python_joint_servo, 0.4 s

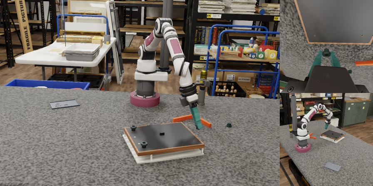R joints -17 50 75 10 59 65, 481 231 97, 4 34 -94, -98 -18 -11, 25. Camera 1596 27 608, -94 -3 -33, -5 100 4
arm.servo_j([-0.299, 0.871, 1.307, 0.166, 1.021, 1.130])
arm.gripper.move(0.025)

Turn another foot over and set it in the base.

arm.servo_j([-0.221, 0.978, 1.123, 0.193, 1.184, 1.056])
arm.gripper.move(0.020)
